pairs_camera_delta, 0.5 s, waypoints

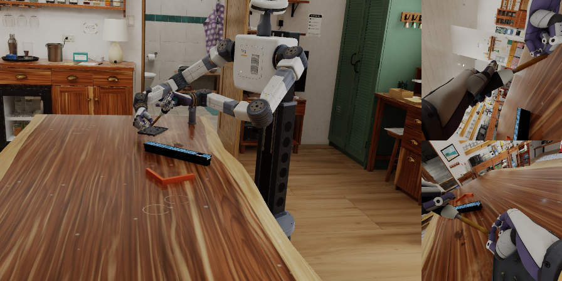R -286 -61 2071, 67 67 -32, -57 19 -80, 0, tips 18 41 105, 19 53 107, 7 45 63, -10 43 56, -22 42 51. L -210 -127 1942, -48 69 -55, 79 61 7, 0, tips 64 -96 78, 21 -40 88, 6 -35 79, -11 -32 71, -27 -33 67. Base. Camera 574, 5 -96 -28

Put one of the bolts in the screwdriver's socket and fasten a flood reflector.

R: position x=-1 y=-1 z=+0 rotation rx=-6.7 ry=+6.2 rz=+6.4 thumb thumb_x=+1 thumb_y=+5 thumb_z=-3 index index_x=+1 index_y=-5 index_z=-3 ring ring_x=+0 ring_y=+0 ring_z=+0 little little_x=+0 little_y=+0 little_z=+0 | L: position x=+3 y=+1 z=+3 rotation rx=+4.4 ry=-4.7 rz=-4.7 thumb thumb_x=+0 thumb_y=+1 thumb_z=+2 index index_x=+0 index_y=+1 index_z=-4 middle middle_x=+0 middle_y=-2 middle_z=-6 ring ring_x=+0 ring_y=-1 ring_z=-5 little little_x=+0 little_y=-1 little_z=-2
